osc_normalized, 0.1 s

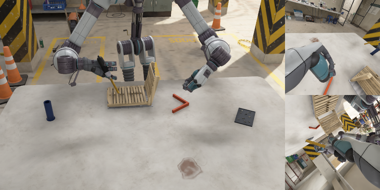R 543 -394 332, 78 59 21, -53 79 -31, 0, tips 84 117 98, 32 64 104, 7 54 91. L 657 -49 189, -52 -50 -70, -78 60 16, 0, tips 25 -49 133, 28 -66 135, 9 -55 82. Base. Camera 1711 -815 966, -75 37 -54, 44 90 0

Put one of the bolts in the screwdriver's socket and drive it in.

[-0.044, 0.128, 0.003, -0.032, -0.047, 0.101, 1.00, 0.000, 0.000, 0.000, 0.000, 0.000, 0.000, 0.000, 0.000, 0.000, -0.060, -0.107, -0.028, -0.041, 0.015, -0.054, 1.00, 0.000, 0.000, 0.000, 0.000, 0.000, 0.000, 0.000, 0.000, 0.000, 0.000, 0.000, 0.000]
